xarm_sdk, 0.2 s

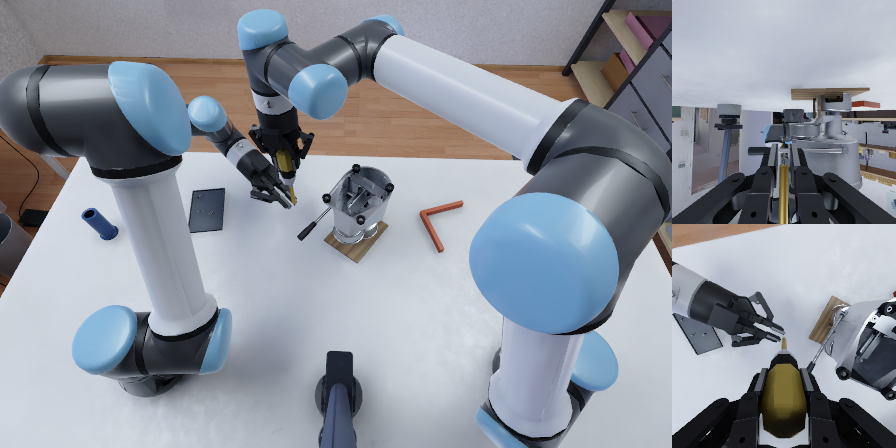R 436 130 274, -2 -1 -100, -18 -98 1, 34. L 454 151 103, -62 -73 -30, 76 -65 0, 13. Camera -91 2 850, 53 2 -85, 3 -100 0
right.set_servo_cartesian([436.5, 130.3, 273.8, 179.3, 0.8, -10.3])
right.set_gripper_position(336)
left.set_servo_cartesian([454.5, 151.1, 102.9, -179.4, 72.2, 50.3])
left.set_gripper_position(129)

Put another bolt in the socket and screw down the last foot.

right.set_servo_cartesian([436.5, 126.2, 297.8, 179.3, 0.8, -10.3])
right.set_gripper_position(242)
left.set_servo_cartesian([464.8, 168.2, 103.2, -186.1, 70.8, 43.0])
left.set_gripper_position(89)
